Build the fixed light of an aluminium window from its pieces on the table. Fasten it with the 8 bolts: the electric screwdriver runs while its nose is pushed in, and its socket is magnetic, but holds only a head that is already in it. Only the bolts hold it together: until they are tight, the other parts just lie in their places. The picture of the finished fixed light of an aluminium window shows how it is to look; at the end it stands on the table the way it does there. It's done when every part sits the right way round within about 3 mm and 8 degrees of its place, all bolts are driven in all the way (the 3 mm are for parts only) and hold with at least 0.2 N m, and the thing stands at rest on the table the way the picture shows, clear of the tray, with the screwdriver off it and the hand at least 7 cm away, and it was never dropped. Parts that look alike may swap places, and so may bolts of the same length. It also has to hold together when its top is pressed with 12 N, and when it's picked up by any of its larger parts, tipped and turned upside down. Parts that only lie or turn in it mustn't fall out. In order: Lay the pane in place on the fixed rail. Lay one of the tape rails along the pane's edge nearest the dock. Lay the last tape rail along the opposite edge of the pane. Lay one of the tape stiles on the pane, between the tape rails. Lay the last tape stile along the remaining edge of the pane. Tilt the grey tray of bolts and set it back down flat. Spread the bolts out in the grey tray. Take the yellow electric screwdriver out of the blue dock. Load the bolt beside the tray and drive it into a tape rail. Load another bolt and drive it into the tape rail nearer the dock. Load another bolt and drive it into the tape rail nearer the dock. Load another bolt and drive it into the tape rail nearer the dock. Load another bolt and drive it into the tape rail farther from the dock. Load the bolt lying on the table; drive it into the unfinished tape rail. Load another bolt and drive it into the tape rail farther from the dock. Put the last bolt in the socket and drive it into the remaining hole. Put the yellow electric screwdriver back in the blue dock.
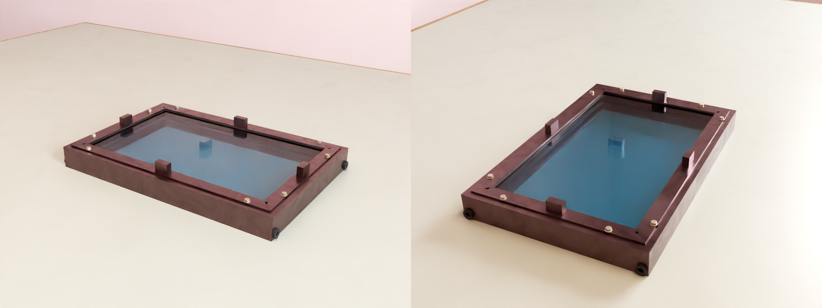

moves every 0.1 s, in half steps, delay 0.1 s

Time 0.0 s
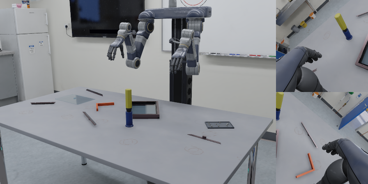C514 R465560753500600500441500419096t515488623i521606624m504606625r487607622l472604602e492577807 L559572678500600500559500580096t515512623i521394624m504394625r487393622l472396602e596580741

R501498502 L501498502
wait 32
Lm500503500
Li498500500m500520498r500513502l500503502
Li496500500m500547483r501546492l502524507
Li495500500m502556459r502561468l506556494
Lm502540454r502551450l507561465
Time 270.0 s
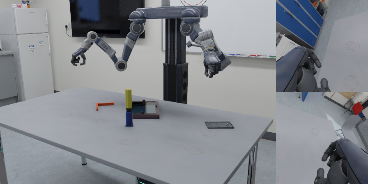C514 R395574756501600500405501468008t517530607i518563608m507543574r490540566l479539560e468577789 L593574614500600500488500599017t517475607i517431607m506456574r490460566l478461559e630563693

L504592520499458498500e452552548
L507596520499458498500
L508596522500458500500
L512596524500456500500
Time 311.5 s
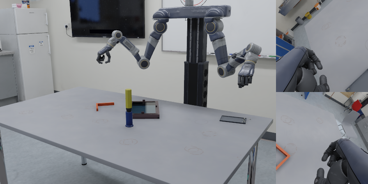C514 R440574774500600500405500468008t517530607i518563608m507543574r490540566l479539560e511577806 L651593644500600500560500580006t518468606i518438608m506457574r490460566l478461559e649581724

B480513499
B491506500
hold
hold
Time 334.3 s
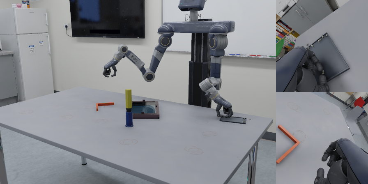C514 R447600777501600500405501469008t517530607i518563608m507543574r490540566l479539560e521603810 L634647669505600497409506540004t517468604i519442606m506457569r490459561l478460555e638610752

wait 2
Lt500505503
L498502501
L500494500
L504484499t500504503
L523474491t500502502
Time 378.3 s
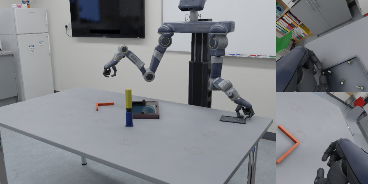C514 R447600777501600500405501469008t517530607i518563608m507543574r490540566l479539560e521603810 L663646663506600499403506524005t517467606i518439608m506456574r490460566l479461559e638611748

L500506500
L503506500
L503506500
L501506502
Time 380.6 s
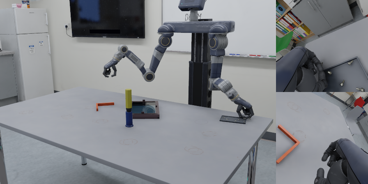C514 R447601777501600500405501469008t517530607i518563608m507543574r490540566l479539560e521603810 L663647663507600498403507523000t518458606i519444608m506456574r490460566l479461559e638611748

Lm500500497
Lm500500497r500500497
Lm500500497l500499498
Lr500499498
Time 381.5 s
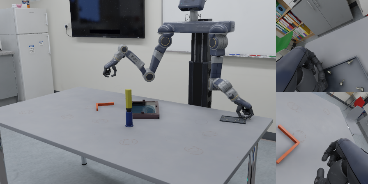C514 R447600777501600500405501469008t517530607i518563608m507543574r490540566l479539560e521603810 L663647663507600498403507523000t518460605i519445607m506456569r490459561l478460555e638611748

L474506506m500500499
L471506503
L471506503
L471506503t500500501
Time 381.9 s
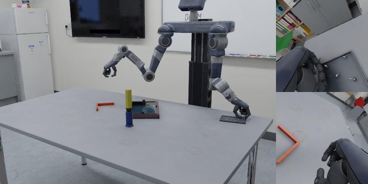C514 R447601777501600500405501469008t517530607i518563608m507543574r490540566l479539560e521603810 L657647664507600498403507523000t518459604i519444608m506456568r490459561l478460555e639611748

L470506502
L469504503
L470504505
L473504505501502502500
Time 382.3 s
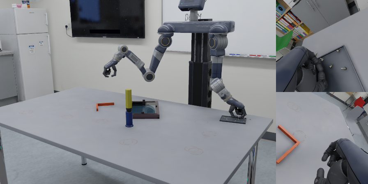C514 R447601777501600500405501469008t517530607i518563608m507543574r490540566l479539560e521603810 L651647664507600498403507523000t518459604i519444608m506456568r490459561l478460555e640611747

L473506505501504502500
L480506504501510502500
L490506503501524502500
L497506503500538500500
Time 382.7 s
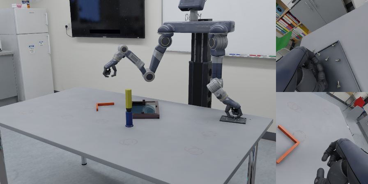C514 R447600777501600500405501469008t517530607i518563608m507543574r490540566l479539560e521603810 L646647665506600498404506529000t518459604i519444608m506456568r490459561l478460555e639611749

L498504501500548500500e482492560
L498504501501556502500
L500504500500560500500i501503498
L501504502500560500500
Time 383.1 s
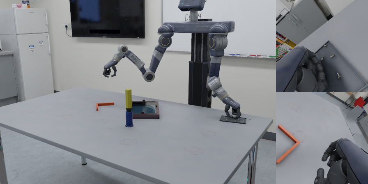C514 R447601777501600500405501469008t517530607i518563608m507543574r490540566l479539560e521603810 L645647665505600497418506557000t518459605i519444608m506456568r490459561l478460555e636609759

L500504500500558500500t500500501
L500504500500558500500
L500504500500560500500
L500504500500560500500
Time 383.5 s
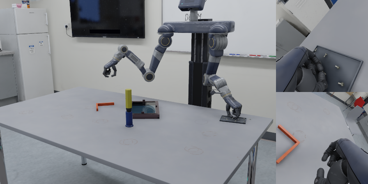C514 R447601777501600500405501469008t517530607i518563608m507543574r490540566l479539560e521603810 L645647664503600495450506586000t518460605i519444608m506456568r490459561l478460555e633606768

L500504500500560500500
L501504502498560501500
L501504502498560501500
L502502499500556500500
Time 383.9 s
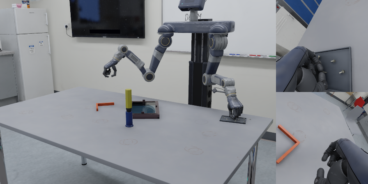C514 R447601777501600500405501469008t517530607i518563608m507543574r490540566l479539560e521603810 L645648664500600494493506600000t517461606i519444607m506456568r490459561l478460555e634606770

L502500499500552500500t500499500i500501501
L503500500500500500500
hold
Lt500498499
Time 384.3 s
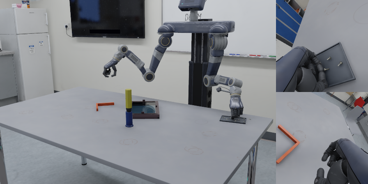C514 R447600777501600500405501469008t517530607i518563608m507543574r490540566l479539560e521603810 L645648664499600495518505598000t517459606i519446607m506456568r490459561l478460555e636607766

Li500501499
hold
hold
hold
Li500501500
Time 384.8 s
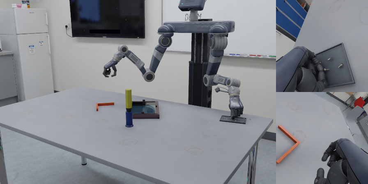C514 R447600777501600500405501469008t517530607i518563608m507543574r490540566l479539560e521603810 L645648664500600494514506599000t517459605i519446607m506456568r490459561l478460555e636607767

Lt500501500i499499500m500500502r500500501l501501501
Lt500505501i499495501r500501503l501501503
Lt500508501i499493501m500499504r500501505l500501504
Lt500508501l500501504
Lt500507501m500500502l500500502
Lm500500502
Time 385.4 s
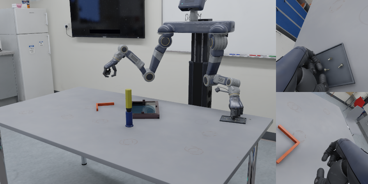C514 R447600777501600500405501469008t517530607i518563608m507543574r490540566l479539560e521603810 L645648664500600494514506599004t517466606i518440608m506455572r490460566l479461559e636607767

hold
Lm500500501
Lm500501501
hold
hold
Lt501502501
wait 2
L501500502
L501492502t500502501
L506480498
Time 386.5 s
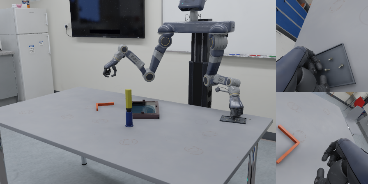C514 R447601777501600500405501469008t517530607i518563608m507543574r490540566l479539560e521603810 L645647664500600495514505599006t518468606i518439608m507456574r490460566l479461559e636607767

L522472489t500499500
L539468478500504500500
L558464466503514500500t500498499
L567462459506524500500
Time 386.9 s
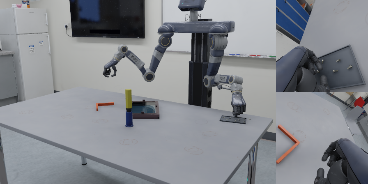C514 R447601777501600500405501469008t517530607i518563608m507543574r490540566l479539560e521603810 L650641661500600495517505599006t518468607i518439608m507456574r490460566l479461559e636610757

L566466460506530500500
L558470466504528499500
L546476477504522499500
L531484484504514499500
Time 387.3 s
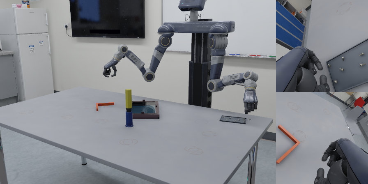C514 R447600777501600500405501469008t517530607i518563608m507543574r490540566l479539560e521603810 L664634652499600499536501593005t518468606i518439608m507456574r490460566l479461559e638611734

L518492493502506499500
hold
hold
L500500500500500500500
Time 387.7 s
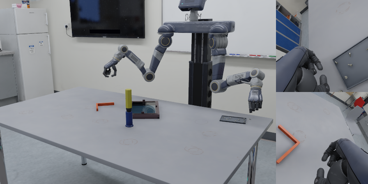C514 R447600777501600500405501469008t517530607i518563608m507543574r490540566l479539560e521603810 L667633651500600500540500592005t518468606i518439608m507456574r490460566l479461559e639610731

hold
hold
hold
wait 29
L498504507499500498500
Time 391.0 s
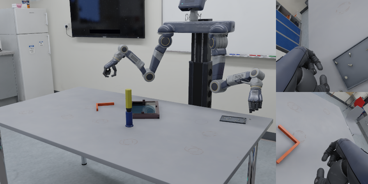C514 R447600777501600500405501469008t517530607i518563608m507543574r490540566l479539560e521603810 L667633651500600500540500591005t518468606i518439608m507456574r490460566l479461559e639610731

L490518516498500494500
L481532524498500491500
L473542533497502487500
L473542533497502487500
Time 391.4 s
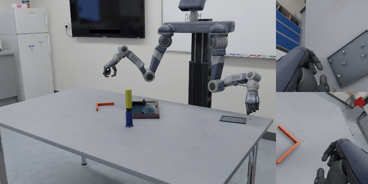C514 R447600777501600500405501469008t517530607i518563608m507543574r490540566l479539560e521603810 L664638654505600499540499591005t518468606i518439608m507456574r490460566l479461559e638611737

L484536521498500491500
L494528508
L498522501
L500518500
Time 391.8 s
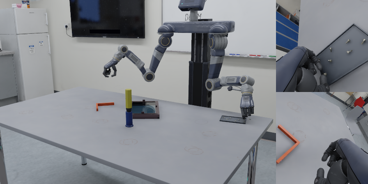C514 R447600777501600500405501469008t517530607i518563608m507543574r490540566l479539560e521603810 L660645658510599498541498591005t518468606i518439608m507456574r490460566l479461559e636611748

L501516502
L501512502
hold
Li500499500
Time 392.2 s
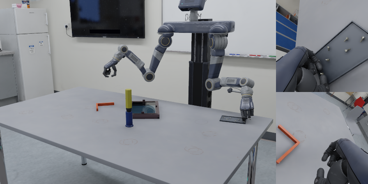C514 R447601777501600500405501469008t517530607i518563608m507543574r490540566l479539560e521603810 L660648658510599497541498591004t518467606i518440607m507456574r490460566l479461559e636611749

hold
Lt499500501
hold
Lt499497500i500502501
Lt500496500i500504501
Lt500496500
Li500504501
Li500504500
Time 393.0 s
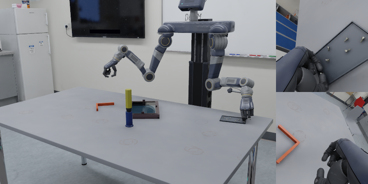C514 R447601777501600500405501469008t517530607i518563608m507543574r490540566l479539560e521603810 L660648658510599497541499591000t517464606i518442607m507457574r490460566l479461559e636611749

Lt500499500i500504501
Lt500498500i500504500
Lt500502499i500500501
Lt500499498i500501498m500500499r500500499l500500499
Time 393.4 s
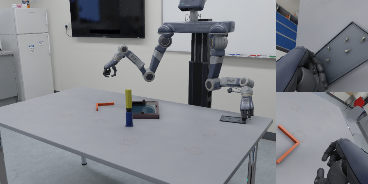C514 R447601777501600500405501469008t517530607i518563608m507543574r490540566l479539560e521603810 L660647658510599497541499591000t517462607i519446608m507457574r490460566l479461559e636611749

Lm500500497r500500497l500500497
L504498505502500506500t501497499i501503499
L504490505505500512500m500500497r500500497
L494488505507500515500i500503500m500500497r500500497l501499498
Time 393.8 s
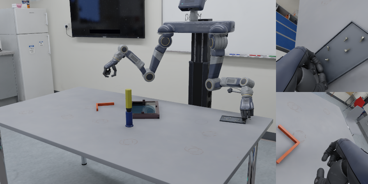C514 R447601777501600500405501469008t517530607i518563608m507543574r490540566l479539560e521603810 L661647658507600498541499591000t517463606i519446607m507456571r490460563l478461557e636611747

L482490510508500519500t500497499m500500497l501499498
L473494512511500522500m500500497r500499498l501499498
L469498513511500522500r500499498l500499498
L468500514509500523500
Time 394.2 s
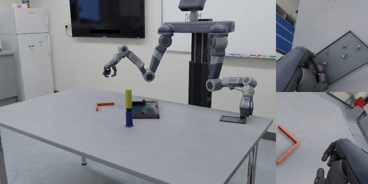C514 R447600777501600500405501469008t517530607i518563608m507543574r490540566l479539560e521603810 L656646660495600504541498591000t517463606i519446608m507456568r490460561l479460555e636611745

L469500516509500523500r500499499
L475500514509500523500m500499499
L482500507512500527500
L494500502517500535500
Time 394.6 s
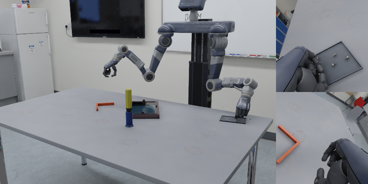C514 R447600777501600500405501469008t517530607i518563608m507543574r490540566l479539560e521603810 L648646664475596513541499591000t517463606i519446608m507456567r490459559l479459553e637611743

L502502499520500546500
L504502499520500548500
L504502499519500544500
L504500499516500534500
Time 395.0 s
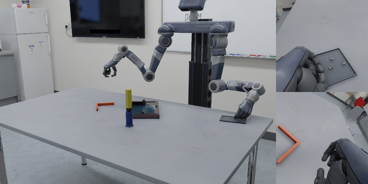C514 R447600777501600500405501469008t517530607i518563608m507543574r490540566l479539560e521603810 L647646664450583524542499591000t517463606i519446608m507455566r490458559l479459553e639611733

L503500500511500522500
L504502502506500510500
hold
hold
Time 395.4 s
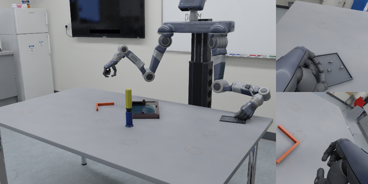C514 R447601777501600500405501469008t517530607i518563608m507543574r490540566l479539560e521603810 L647645664436570531542499591000t517463606i519446608m507455566r490458559l479459553e641609726

L501506502501498502500
hold
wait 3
Lt500499499i500501499
Lt500501500i500499500
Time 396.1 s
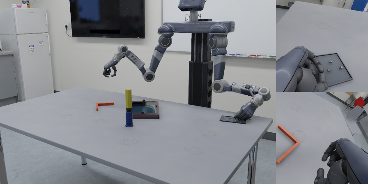C514 R447601777501600500405501469008t517530607i518563608m507543574r490540566l479539560e521603810 L647645664435570530542500591000t517463606i519446608m507455566r490458559l479459553e641610726

Lt500502500i500498500
Lt500503500i500497500
Lt500504500i499496500
Li499496500
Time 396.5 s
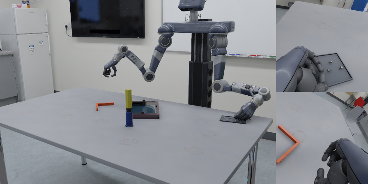C514 R447601777501600500405501469008t517530607i518563608m507543574r490540566l479539560e521603810 L647645664435570530542500591000t517464606i519445608m507455566r490458559l479459553e641610726

hold
hold
hold
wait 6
L503496500
